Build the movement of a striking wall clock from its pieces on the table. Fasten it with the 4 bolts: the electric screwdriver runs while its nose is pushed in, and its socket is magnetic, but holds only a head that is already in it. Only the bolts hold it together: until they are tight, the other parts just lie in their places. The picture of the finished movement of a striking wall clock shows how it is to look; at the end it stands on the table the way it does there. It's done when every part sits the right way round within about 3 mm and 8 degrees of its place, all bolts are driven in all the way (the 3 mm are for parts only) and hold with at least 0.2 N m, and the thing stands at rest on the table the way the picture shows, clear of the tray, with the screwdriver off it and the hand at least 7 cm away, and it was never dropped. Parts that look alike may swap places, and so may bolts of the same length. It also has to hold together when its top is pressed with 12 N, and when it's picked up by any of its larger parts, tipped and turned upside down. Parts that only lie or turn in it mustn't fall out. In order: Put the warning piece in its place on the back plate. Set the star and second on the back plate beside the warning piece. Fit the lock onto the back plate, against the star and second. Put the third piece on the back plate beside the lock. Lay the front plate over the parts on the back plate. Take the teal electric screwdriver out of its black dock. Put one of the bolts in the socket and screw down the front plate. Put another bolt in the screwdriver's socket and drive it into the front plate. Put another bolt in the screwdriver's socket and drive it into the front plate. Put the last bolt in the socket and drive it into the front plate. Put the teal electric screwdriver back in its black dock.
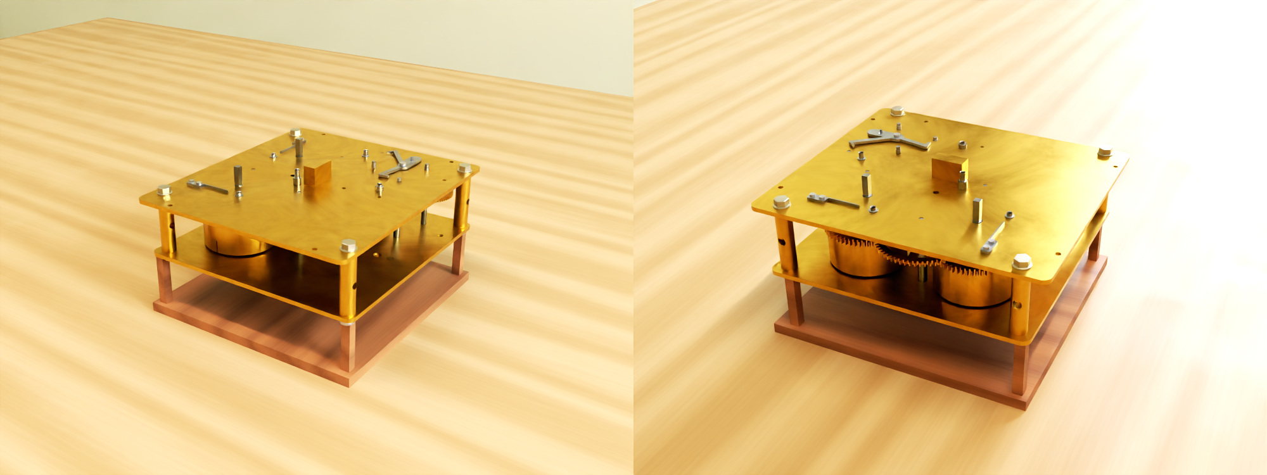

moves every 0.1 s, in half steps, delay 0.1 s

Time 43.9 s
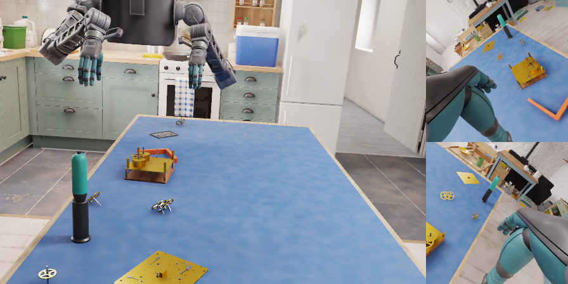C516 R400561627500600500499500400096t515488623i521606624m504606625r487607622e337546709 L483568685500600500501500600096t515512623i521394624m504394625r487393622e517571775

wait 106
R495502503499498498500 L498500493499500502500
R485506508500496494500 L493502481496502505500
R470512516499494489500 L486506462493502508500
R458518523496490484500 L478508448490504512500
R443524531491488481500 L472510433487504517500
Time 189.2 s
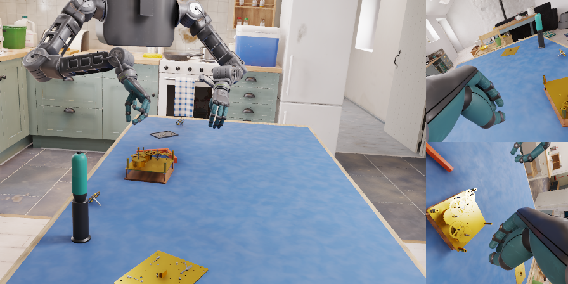C516 R435590612479582447597523496006t515536624i523557626m507557625r490540566e339556665 L504596641479595477481519596009t515465624i521441625m504441626r488440622e527560764

R497484491512526474500 L521478521496494501500
R497484491512526474500 L520482523494492500500e514492529
R496484493512524472500 L518480522494492500500
R497486495512524472500 L518480522494494500500
R495486496512524472500 L519480520494494498500
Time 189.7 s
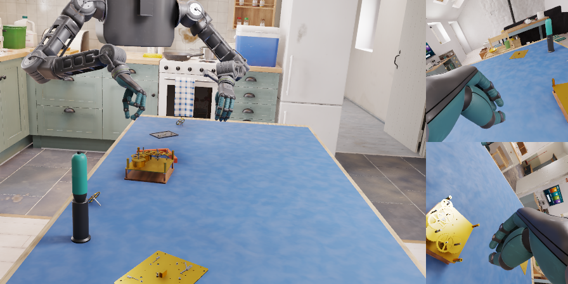C516 R435586610491592463596499473006t515536624i523557626m507557625r490540566e336559670 L510590648481594471474524594009t515465624i521441625m504441626r488440622e531558774

R496484499512524474500 L521478521494494498500
R496484499512524474500 L521478521496494499500
R496484499512524472500 L521478521497494497500
R496484499510524472500 L521480521495494496500
R496484501512524472500 L521480521495494496500
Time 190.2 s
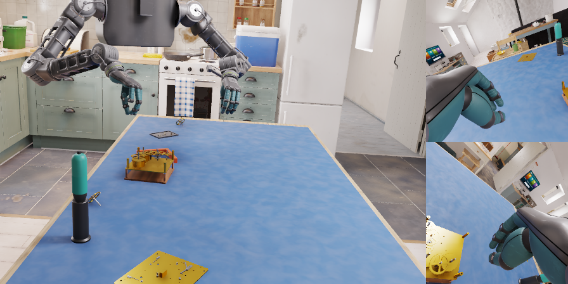C516 R434582610506596473587482453006t515536624i523557626m507557625r490540566e334562674 L515585652485593466470528591009t515465624i521441625m504441626r488440622e533557779

R497486503513524470500 L520480523495494496500
R497486503513524470500 L521478521495494496500
R497486503512524472500 L518480522495494494500
R499484504510522472500 L519480520495494494500
R499486504509520476500 L518482518497494495500
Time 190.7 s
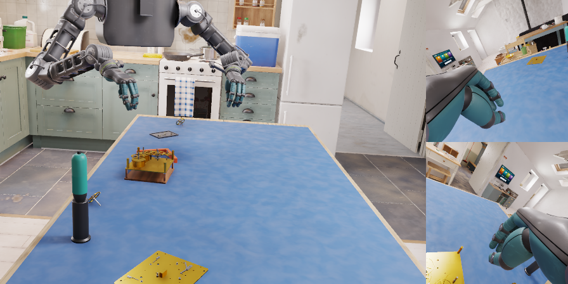C516 R434578611526595481567468433006t515536624i523557626m507557625r490540566e334568683 L521579658490592461467534588009t515465624i521441625m504441626r488440622e534554787

R496492505508516479500 L514482515497496497500
R499492502506512485500 L509488511499498498500
R499496502505508491500 L507492506499498498500
hold
hold
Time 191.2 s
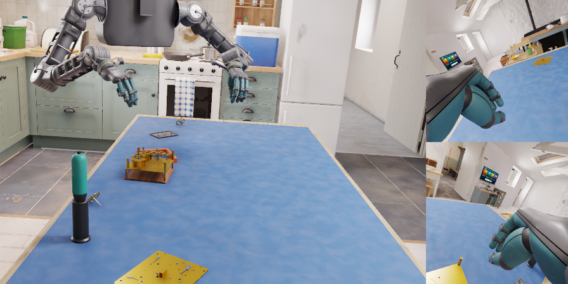C516 R435576612537591483554464424006t515536624i523557626m507557625r490540566e335572690 L524576661494591459465537586009t515465624i521441625m504441626r488440622e535552791

hold
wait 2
B502500501
B508496506
B518489513
B530483522
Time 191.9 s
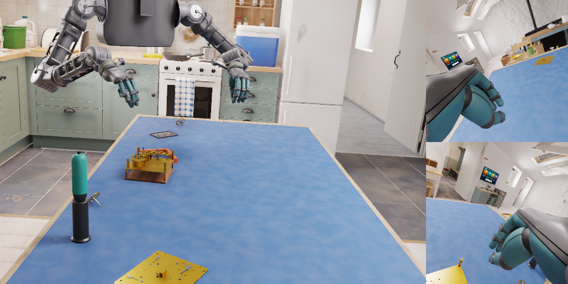C516 R437576609538591484555464425006t515536624i523557626m507557625r490540566e336572685 L526576659495591459463537586009t515465624i521441625m504441626r488440622e534552789

B541477529
L502498499 B548471535
B552466539
B553464541
B552463540
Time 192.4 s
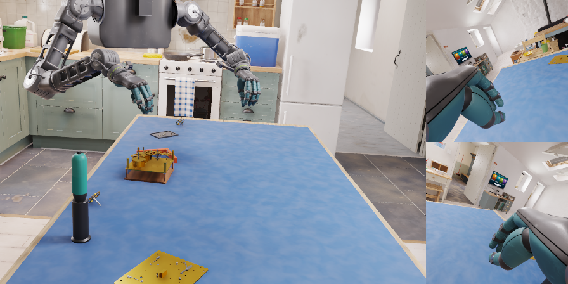C516 R453576587539591488563464432006t515536624i523557626m507557625r490540566e343572656 L535576647499591458454537581009t515465624i521441625m504441626r488440622e530552779

B547464538
B541467534
B533472528
R501500502501500498500 B523479520
B513487512
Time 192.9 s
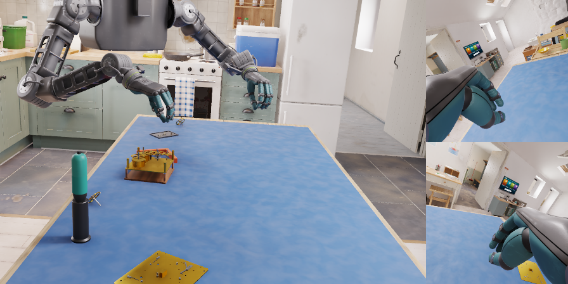C516 R470576564540591493571464440006t515536624i523557626m507557625r490540566e354572617 L545576634505591458444537574009t515465624i521441625m504441626r488440622e523552764

hold
hold
R499502502
hold
hold
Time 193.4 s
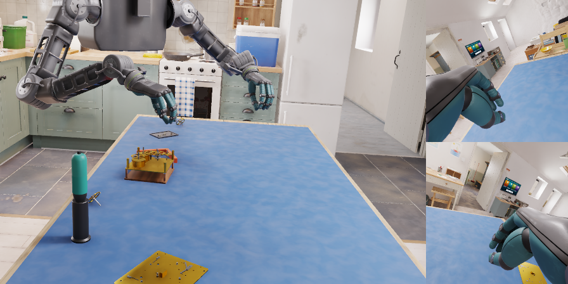C516 R472576563541591494572464441006t515536624i523557626m507557625r490540566e355572612 L545576633505591459443537574009t515465624i521441625m504441626r488440622e522552762

hold
hold
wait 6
R495504496501500504500
R487510494502498509500
R476522489504496516500
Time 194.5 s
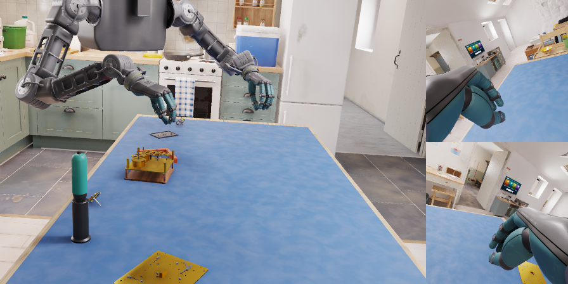C516 R471576562539592494573465441006t515536624i523557626m507557625r490540566e355572611 L545576633505591459443537574009t515465624i521441625m504441626r488440622e521552762

R467532484506494523500t500499500i501501500m499501500
R461542478506492529500
R456546474507490533500m500502500
R454550474508490536500t500499500i500501500
R454550474510490536500t500499500
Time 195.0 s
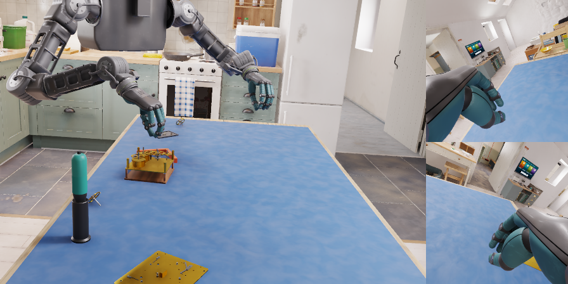C516 R460587557516599501583487445008t515535624i524558626m506559625r490540566e352566604 L545576633505591459443537574009t515465624i521441625m504441626r488440622e521552762

R454550474510490536500
R452552471508490536500i500501500
R452552473508492538500
R451552475508492538500t500499500
R453552476508490536500
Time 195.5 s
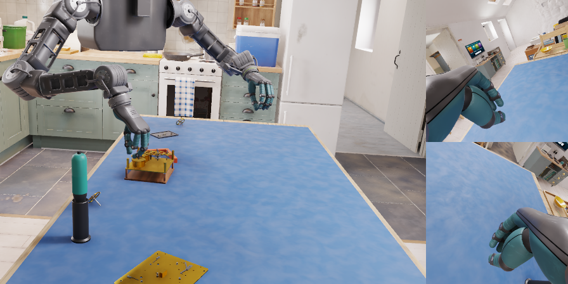C516 R447601550483598509586520452010t515534624i524560626m507559626r490540566e353560596 L545576633505591459443537574009t515465624i521441625m504441626r488440622e521552762

R452554473508490536500
R452552473508490536500
R452550473508490536500
R457546475507492533500
R465540479506494529500
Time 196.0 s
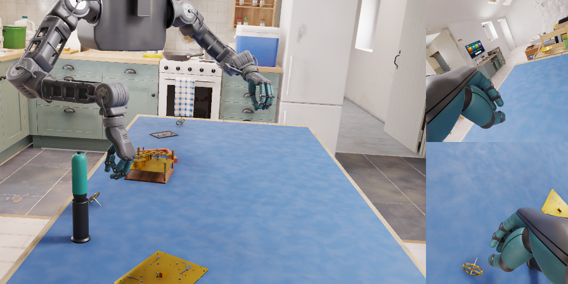C516 R431615543449585513577552463011t515533624i524560626m507559626r490540566e360557590 L545576633505591459443537574009t515465624i521441625m504441626r488440622e521552762

R475530486504494520500
R482522490502496513500
R489512495
hold
hold
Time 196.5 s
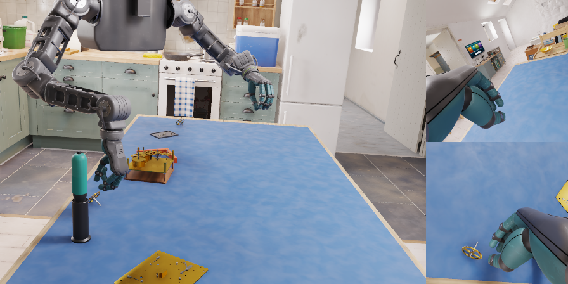C516 R427620541439578514572561467011t515533624i524560626m507559626r490540566e364557588 L545576633505591459443537574009t515465624i521441625m504441626r488440622e521552762

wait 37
R499502504
R498508506
R497516510502500499500
R497522516
R496524520502502499500
